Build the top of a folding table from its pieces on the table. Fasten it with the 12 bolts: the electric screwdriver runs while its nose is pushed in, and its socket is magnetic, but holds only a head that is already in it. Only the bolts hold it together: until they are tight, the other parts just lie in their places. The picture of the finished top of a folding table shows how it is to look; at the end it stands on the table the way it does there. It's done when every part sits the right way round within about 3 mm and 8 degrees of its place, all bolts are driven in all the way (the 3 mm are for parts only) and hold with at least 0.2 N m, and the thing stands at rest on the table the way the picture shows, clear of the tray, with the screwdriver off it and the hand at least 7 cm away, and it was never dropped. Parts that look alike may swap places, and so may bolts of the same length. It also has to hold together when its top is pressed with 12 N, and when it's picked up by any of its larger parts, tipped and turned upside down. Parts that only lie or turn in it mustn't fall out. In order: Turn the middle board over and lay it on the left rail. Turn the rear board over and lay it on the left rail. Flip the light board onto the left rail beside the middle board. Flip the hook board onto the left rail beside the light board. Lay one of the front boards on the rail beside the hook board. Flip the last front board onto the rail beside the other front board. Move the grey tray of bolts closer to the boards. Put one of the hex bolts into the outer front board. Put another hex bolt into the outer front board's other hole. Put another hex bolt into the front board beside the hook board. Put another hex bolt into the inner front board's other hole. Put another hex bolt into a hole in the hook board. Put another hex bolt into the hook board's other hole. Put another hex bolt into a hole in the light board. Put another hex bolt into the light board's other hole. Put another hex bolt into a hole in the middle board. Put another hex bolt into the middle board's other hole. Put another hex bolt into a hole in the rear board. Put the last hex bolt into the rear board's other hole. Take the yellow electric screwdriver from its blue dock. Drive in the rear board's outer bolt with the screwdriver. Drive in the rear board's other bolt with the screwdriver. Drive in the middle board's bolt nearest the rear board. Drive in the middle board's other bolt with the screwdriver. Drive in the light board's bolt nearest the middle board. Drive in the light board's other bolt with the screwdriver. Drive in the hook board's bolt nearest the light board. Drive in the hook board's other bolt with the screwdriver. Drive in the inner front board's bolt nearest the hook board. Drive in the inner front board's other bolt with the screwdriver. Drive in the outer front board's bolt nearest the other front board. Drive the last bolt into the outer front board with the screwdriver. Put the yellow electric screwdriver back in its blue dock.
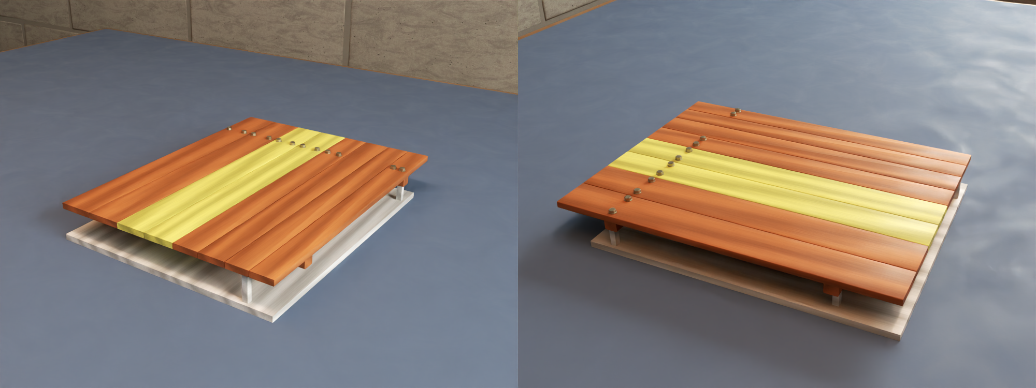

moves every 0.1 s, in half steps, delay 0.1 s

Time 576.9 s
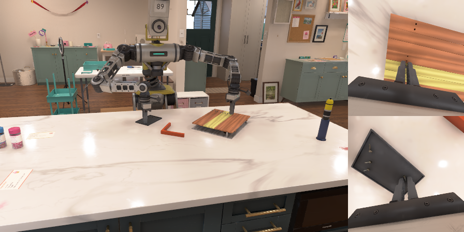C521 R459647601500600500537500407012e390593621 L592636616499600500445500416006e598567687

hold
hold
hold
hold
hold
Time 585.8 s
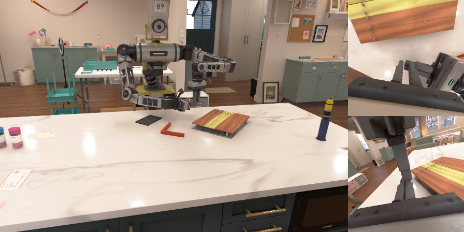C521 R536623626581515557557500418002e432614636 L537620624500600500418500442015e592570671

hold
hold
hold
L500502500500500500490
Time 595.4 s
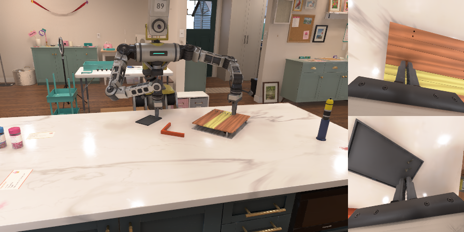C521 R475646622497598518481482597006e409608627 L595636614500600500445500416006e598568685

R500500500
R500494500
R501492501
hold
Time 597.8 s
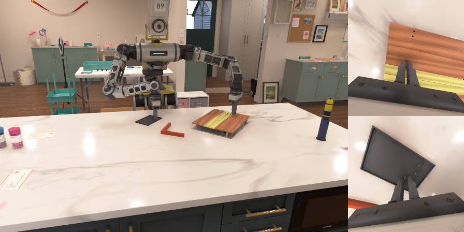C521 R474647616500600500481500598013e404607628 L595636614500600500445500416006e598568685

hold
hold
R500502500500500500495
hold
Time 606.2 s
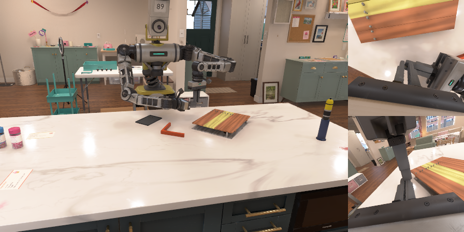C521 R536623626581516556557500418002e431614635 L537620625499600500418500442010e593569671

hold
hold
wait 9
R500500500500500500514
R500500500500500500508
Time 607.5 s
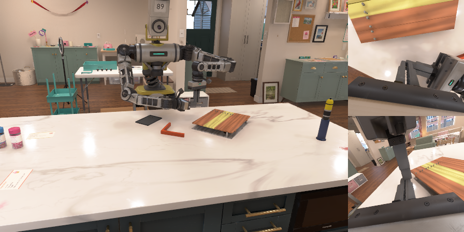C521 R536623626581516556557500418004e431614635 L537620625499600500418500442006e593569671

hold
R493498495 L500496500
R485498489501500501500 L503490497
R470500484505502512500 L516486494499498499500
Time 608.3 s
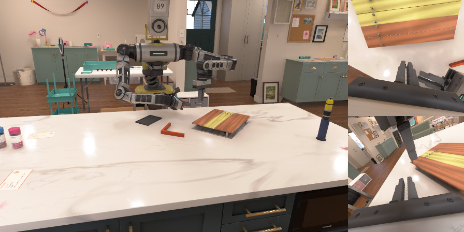C521 R525624624578531554550520416010e422612632 L546618623500600500422500438006e595567674

R426522507519528572500 L596520487500484500500
R423520507517534570500 L596520484499484499500
R422520509515538570500e453472480 L596522481499484499500
R423518507513544569500 L596522484500484497500
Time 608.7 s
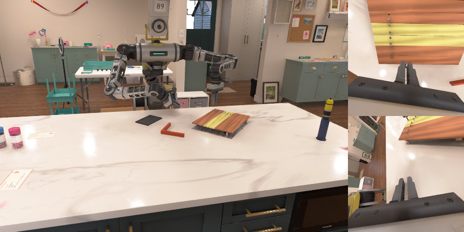C521 R508628625565563544512549413010e407607626 L566622619499600500430500429006e598565684

R422518506511548566500 L594520485499484499500
R422520506505552563500 L590520486499482499500
R422518506500554559500 L587520486500484500500
R422516506497558556500 L577522487500486500500
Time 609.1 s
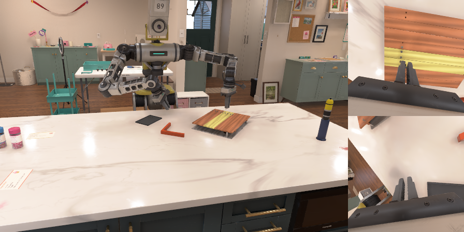C521 R492632627542586528457546422010e399601623 L586627616500600500439500421006e599565687

R420514507493560555500 L562522488499488499500
R422514506489560550500 L539520492
R425516503483558544500 L517516495
R439522501485548535500e495492494 L506510497
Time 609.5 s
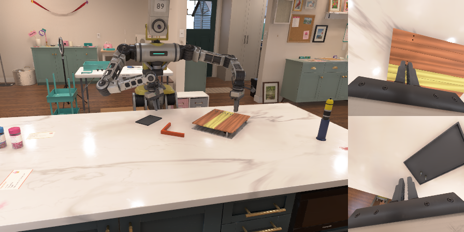C521 R475635628514599509415517449010e397599622 L598631614500600499445500417006e598566686

R456530499489534523500e493484490
R478530496494520514500e495486491 L500500500500498500500
R492526497
R499514499e499496496
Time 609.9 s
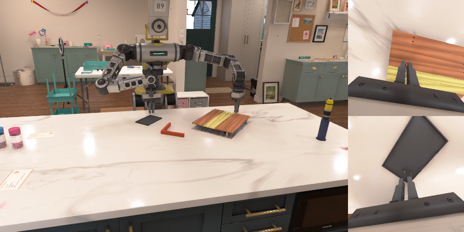C521 R467641628500600500405500469010e395597621 L598632613500600499445500416006e598566685

R500506500
hold
hold
hold
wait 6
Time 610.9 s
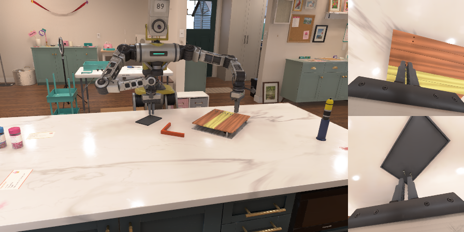C521 R467643628500600500405500469010e395596621 L598632614500600499445500416006e598567685

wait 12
R500500497500500500505
R503502492 L500502497
R507504483500500500496 L499504496
R510506472 L497506494
R510508469 L497506494
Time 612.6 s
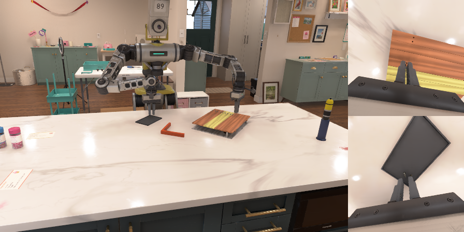C521 R467643626500600500405500469011e396596620 L598632613500600499445500416006e598567685

R508508476 L497504497
R505508488 L499504499
R503510495 L500504500
R500512500 L500506500
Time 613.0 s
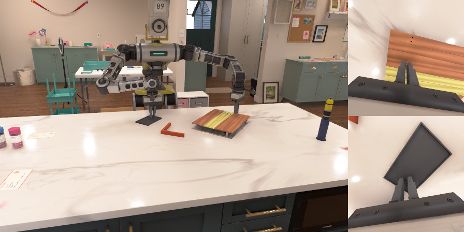C521 R469645621500600500405500469011e397596619 L598633612500600499445500416006e598567684

R500510500 L500506500
R500508500 L500506500
L500506500
L500506500
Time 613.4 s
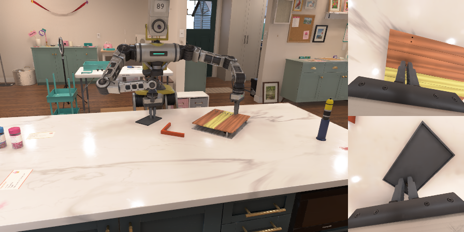C521 R469647621500600500405500469011e397596620 L598634612500600499445500416006e597568684

L500504500
L500502500
R501504501500500500503
hold
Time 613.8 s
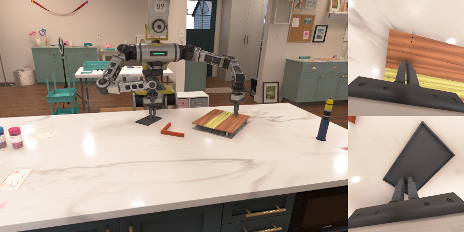C521 R469647621500600500405500469012e397596620 L598635612500600499445500416006e597568684

R500504500500500500495
hold
hold
hold
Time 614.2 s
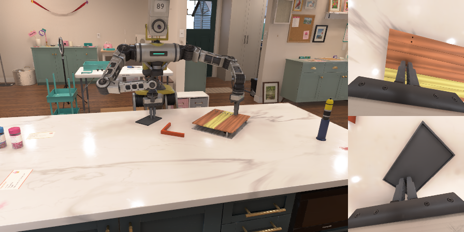C521 R469647621500600500405500469008e397596620 L598635612500600499445500416006e597568684

R499504501500500500493
hold
hold
R500500503
R500496503
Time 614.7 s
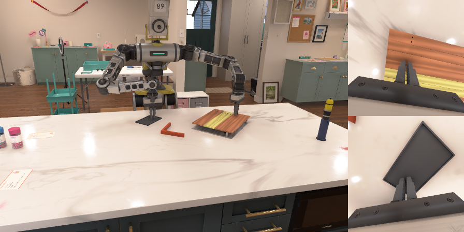C521 R469647621500600500405500469006e397596620 L598635612500600499445500416006e597568684

R500494503
R500496500
R508500485
R517502466
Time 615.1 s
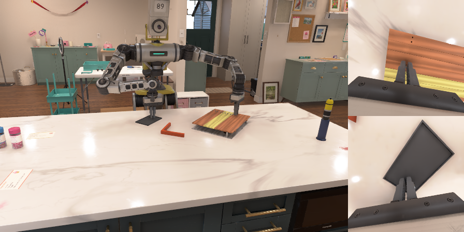C521 R469646621500600500405500469006e398596619 L598635612500600499445500416006e597568684

R516500470
R506500486
R503502497
R501506499500500500515
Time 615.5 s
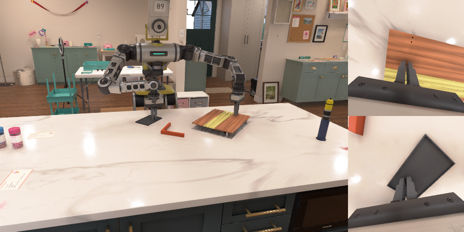C521 R472646616500600500405500469006e399596618 L598635612500600499445500416006e597568684

R500506500500500500503
hold
R498502507
R493500517
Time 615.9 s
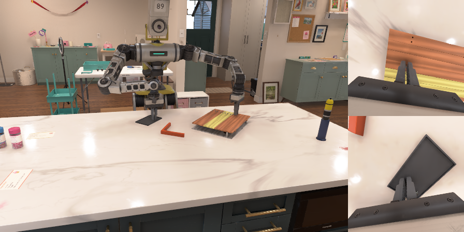C521 R472647616500600500405500469006e400596618 L598635612500600499445500416006e597568684

R492500524
R493500522
R495502515
hold
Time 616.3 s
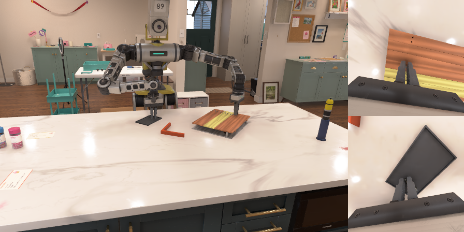C521 R471647620500600500405500469008e398597619 L598635612500600499445500416006e597568684

hold
R499502501500500500503
R499502501500500500503
R497502500500500500496
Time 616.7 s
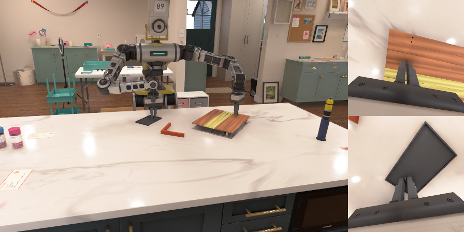C521 R470647621500600500405500469011e398597620 L598635612500600499445500416006e597568684

hold
R500502500
R500502500500500500495
hold
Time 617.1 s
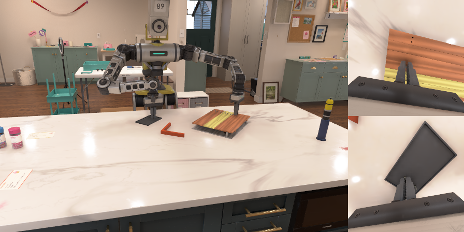C521 R470647621500600500405500469002e398597620 L598635612500600499445500416006e597568684

hold
hold
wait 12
R500494500
R500482500 L500502500
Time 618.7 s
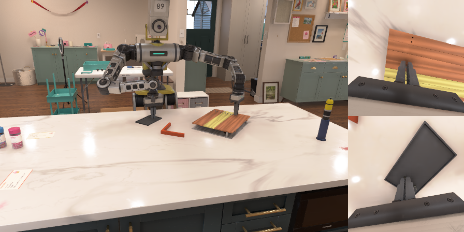C521 R470647621500600500405500469002e398597620 L598635612500600499445500416006e597568684

R500460497
R499444499 L500502497500500500514
R503436500501498499500e505470479 L500502497500500500509
R510436502504494496500e506456471
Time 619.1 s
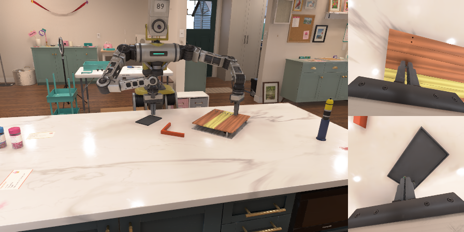C521 R470639621500600500405500469002e398594618 L598636612500600499445500416020e597568684

R524448503508480488500
R541466504513466478500
R558484505516452467500
R571494504516444458500
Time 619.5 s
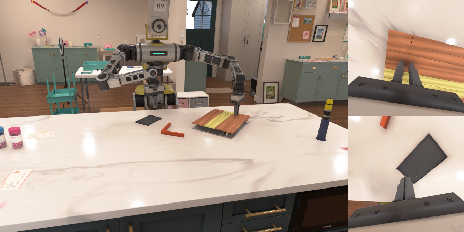C521 R475628621509599506411511456002e399588614 L598636612500600499445500416015e597568683

R573498504513442451500 L500494500
R572496502509444447500 L499486501
R572494502504444445500 L491474502500502500500
R575494503502446442500 L480466505500504500500
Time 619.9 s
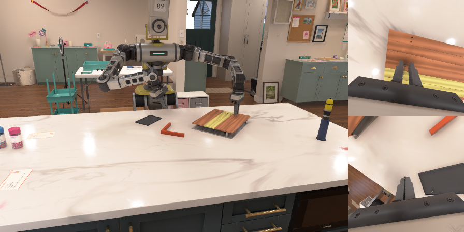C521 R490627622535590525446541427002e400591615 L597634612500600499445500416015e597568684

R575494503496450439500 L457464509501508501500
R572494502494454436500 L436466512501512501500
R571494504489458434500 L419470514500514500500
R571494504487462434500 L411472515500516500500
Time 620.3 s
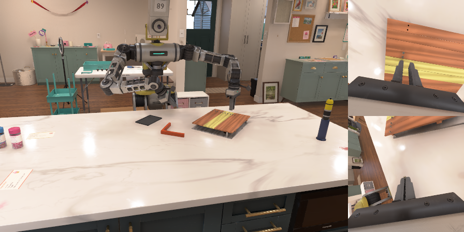C521 R506625622559569542498552415002e405598619 L589627614500600500440500420015e598566685

R571492501484468431500 L407474516500518500500
R568492498483472430500 L406474515501518501500
R567492499480476430500 L406474515501518501500
R564490502479482435500 L406472515501518501500e492496467
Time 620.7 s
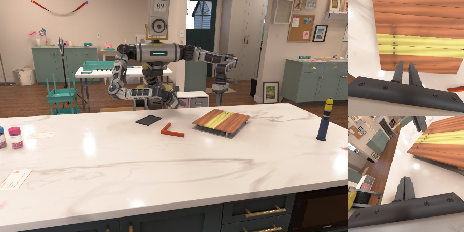C521 R523623622576536554546528416002e419608627 L567620618500600500430500429015e597566682

R558494510484490450500 L406472515500516500500
R549500515488494465500 L409474515500516500500
R535502515492498483500 L420480513501514501500
R522504513497500494500 L434488511501512501500
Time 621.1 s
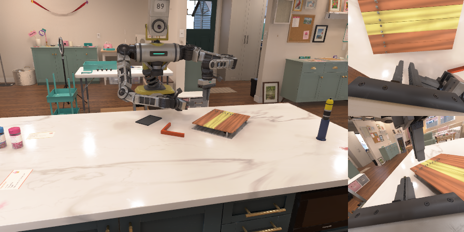C521 R534622624581516557557503418002e428611631 L549615621500600499422500437015e595565676

L456500508500508500500
R504500502 L477506504500506500500
L493506501
R500500500
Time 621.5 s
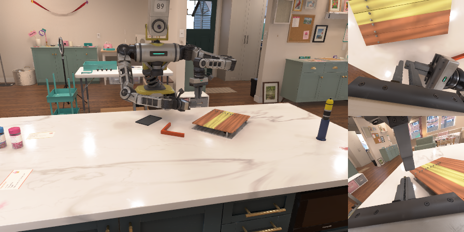C521 R537623626581515557557500418002e430611632 L539614623500600500418500443015e593567670

hold
L500500500
hold
hold
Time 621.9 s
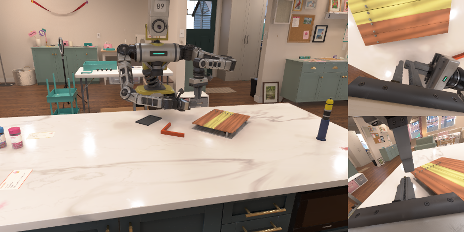C521 R537623626581515557557500418002e430611632 L539615623500600500418500443015e593567670

hold
hold
hold
hold
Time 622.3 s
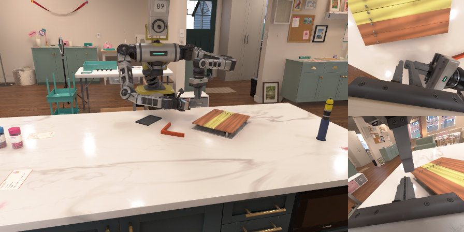C521 R537623626581515557557500418002e430611632 L539615623500600500418500443015e593567670

hold
hold
L497506503
L495512507
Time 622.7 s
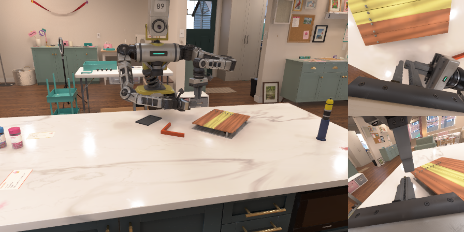C521 R537623626581515557557500418002e430611632 L539615623500600500418500443015e593567670

L494520508
L495522507
L496518504
L499512501
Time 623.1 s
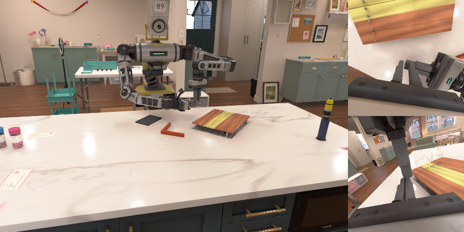C521 R537623626581515557557500418002e430611632 L538618624500600500418500443015e593568670

L500506500
hold
L500502500500500500495
hold
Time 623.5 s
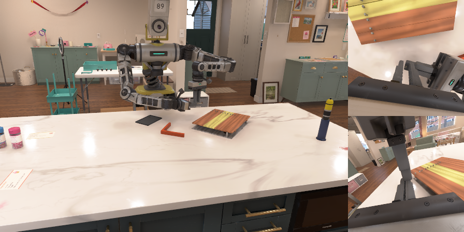C521 R537623626581515557557500418002e430611632 L537620624500600500418500443015e592569671

hold
L500502500500500500490
hold
hold
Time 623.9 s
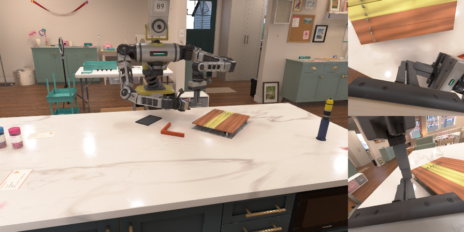C521 R537623626581515557557500418002e430611632 L537620624500600500418500443005e592569671

hold
hold
hold
hold
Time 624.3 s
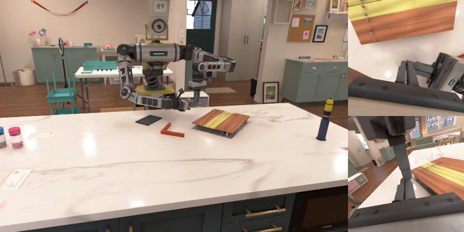C521 R537623626581515557557500418002e430611632 L537620624500600500418500443005e592569671

hold
R500498500
hold
hold
